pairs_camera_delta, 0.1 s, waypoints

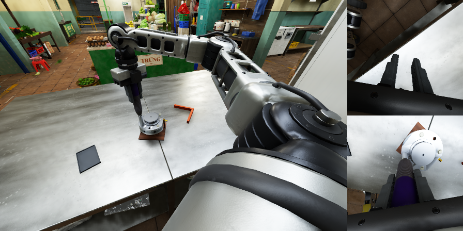R -152 -73 499, 1 77 64, 65 -49 58, 31. L -457 235 228, 0 77 64, -87 -32 38, 24. Base. Head -50 40. Camera 499, 0 -77 -64

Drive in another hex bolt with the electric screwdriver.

R: position x=+3 y=-25 z=-17 rotation rx=-0.1 ry=+0.0 rz=+0.2 grip=-10 | L: position x=+0 y=+0 z=+0 rotation rx=-0.1 ry=+0.0 rz=+0.0 | base forward=+0 left=+0 turn_left=+0.0 | head pan=+0.2 tilt=+0.0
